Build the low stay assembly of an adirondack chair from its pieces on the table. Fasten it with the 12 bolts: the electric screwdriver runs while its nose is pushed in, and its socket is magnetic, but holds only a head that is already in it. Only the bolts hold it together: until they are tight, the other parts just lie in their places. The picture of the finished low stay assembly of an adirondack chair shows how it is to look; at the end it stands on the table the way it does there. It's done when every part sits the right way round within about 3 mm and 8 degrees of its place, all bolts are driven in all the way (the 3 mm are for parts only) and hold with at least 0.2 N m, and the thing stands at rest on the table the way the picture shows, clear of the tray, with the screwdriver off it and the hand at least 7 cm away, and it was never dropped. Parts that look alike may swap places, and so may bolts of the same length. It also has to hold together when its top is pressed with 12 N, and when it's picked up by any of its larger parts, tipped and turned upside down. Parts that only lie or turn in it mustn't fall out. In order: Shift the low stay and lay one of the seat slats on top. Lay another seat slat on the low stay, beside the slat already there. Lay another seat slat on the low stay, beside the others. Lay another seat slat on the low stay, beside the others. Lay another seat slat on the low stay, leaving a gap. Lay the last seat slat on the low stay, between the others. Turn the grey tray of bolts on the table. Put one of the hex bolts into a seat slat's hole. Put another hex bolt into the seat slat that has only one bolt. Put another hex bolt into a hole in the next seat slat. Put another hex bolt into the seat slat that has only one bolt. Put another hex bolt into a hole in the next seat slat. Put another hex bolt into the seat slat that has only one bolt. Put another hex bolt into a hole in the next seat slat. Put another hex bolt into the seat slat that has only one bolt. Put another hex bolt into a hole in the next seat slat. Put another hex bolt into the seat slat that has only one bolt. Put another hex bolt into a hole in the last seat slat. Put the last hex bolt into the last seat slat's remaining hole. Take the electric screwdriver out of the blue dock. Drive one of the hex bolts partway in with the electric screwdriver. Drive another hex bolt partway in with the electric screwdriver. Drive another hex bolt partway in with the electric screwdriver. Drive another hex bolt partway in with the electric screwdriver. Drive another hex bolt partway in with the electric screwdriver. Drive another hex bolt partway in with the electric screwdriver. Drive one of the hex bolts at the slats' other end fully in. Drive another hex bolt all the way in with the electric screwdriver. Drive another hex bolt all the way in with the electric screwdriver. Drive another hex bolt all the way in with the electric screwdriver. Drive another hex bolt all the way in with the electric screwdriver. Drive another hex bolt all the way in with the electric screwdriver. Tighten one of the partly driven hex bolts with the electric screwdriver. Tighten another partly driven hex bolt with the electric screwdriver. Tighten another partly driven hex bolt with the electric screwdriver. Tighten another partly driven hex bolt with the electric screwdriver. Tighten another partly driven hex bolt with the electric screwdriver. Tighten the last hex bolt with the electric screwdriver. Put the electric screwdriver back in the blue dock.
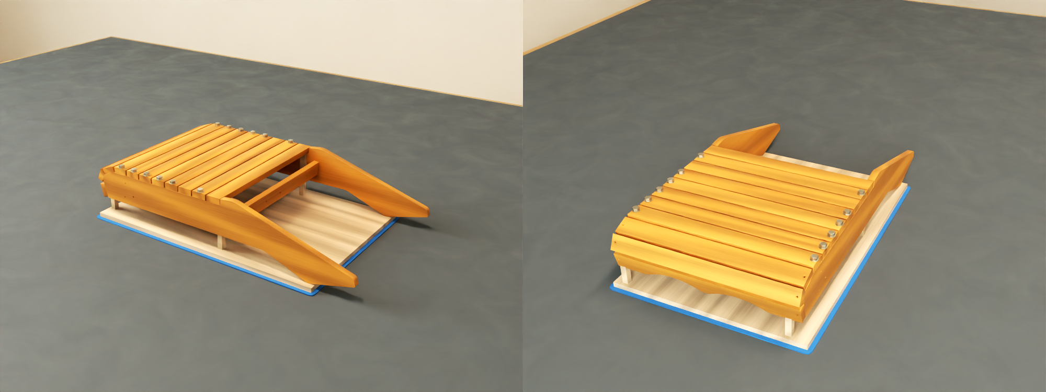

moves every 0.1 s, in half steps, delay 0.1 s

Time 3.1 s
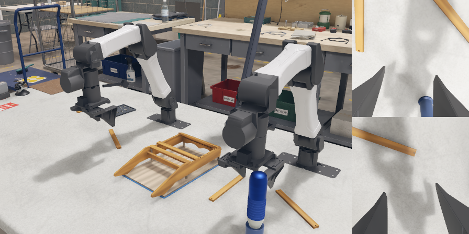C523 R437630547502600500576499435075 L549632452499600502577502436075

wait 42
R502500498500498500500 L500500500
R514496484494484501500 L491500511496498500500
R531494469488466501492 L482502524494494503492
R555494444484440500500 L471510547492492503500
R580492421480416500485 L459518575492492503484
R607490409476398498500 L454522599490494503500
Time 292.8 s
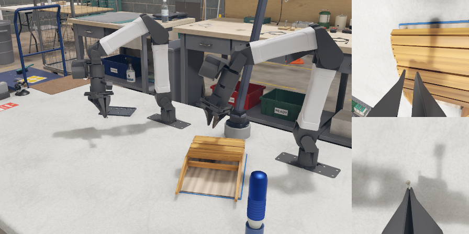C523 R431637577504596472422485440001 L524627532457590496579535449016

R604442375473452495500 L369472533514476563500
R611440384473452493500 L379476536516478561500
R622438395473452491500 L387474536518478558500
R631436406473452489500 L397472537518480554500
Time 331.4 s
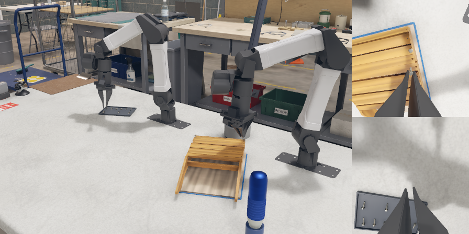C523 R422643624491599492402490481009 L551633522493600500578506437006

R558546631519542488500 L505510512498498504500
R558540613515536488500
R549534585511526491500
R538528558505516493500
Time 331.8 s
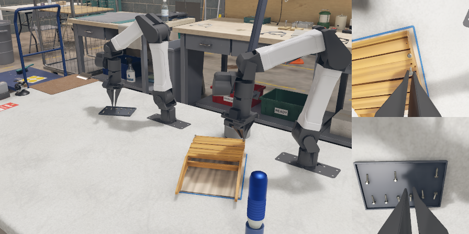C523 R429648643494600502400494504009 L552634523492600500578506437006

R528526537
R523528524
R520528516
R517528508498498496500
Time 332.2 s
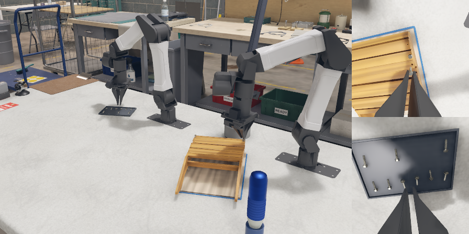C523 R433650651496600505401495512009 L552634523492600500578506438006

R515524505
R512520503498500496500
R510516503
hold
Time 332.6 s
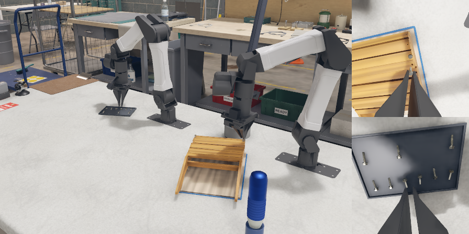C523 R434651651496600505401495512009 L552634523492600500578506438006

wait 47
R506510501498500498500 L500502500500498502500
R503502506500506500500 L496498496500490502500
R501500508500510500500 L493496495500488502500
R505512506496512496500 L496496498500498502500
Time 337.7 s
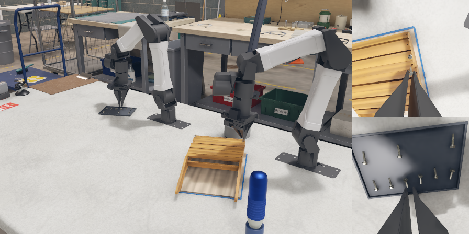C523 R434652652496600504401496513009 L552635523492600500578506438006

R506522503493510493500 L498498502500508502500
R508528501491510491500 L500498504
R508530499491508489500 L500500504500510500500
R506524501 L500508502500508496500
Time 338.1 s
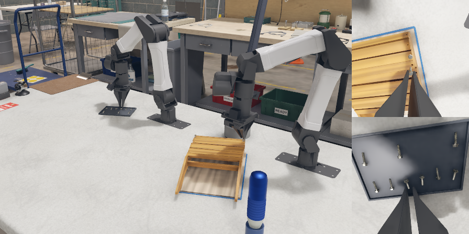C523 R435653652499600502401498515009 L552634523492600500578506438006

R504514502 L500516504499506490500
L502520504499504488500
L502522504501504486500
L500516502
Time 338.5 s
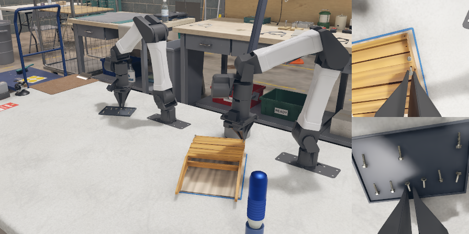C523 R435654651500600501401499516009 L552637523497600500577503437006

L500512500
hold
hold
hold
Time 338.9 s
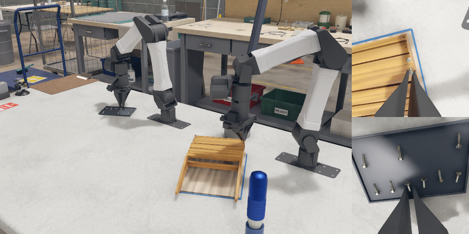C523 R435654651500600501401499516009 L552637523497600500577502437006

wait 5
L500504502500502500500
L498490502501500508500
L496482502499500512500
L496480502
L496482498499496510500
L495488492501490506500
